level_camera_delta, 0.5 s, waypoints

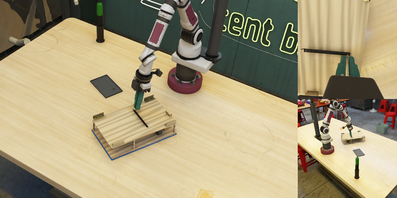R 15 1206 1321, -13 99 -8, -51 0 86, 6. Camera 1301, 4 66 75, 100 -5 0

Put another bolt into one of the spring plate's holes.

R499505500500500500494
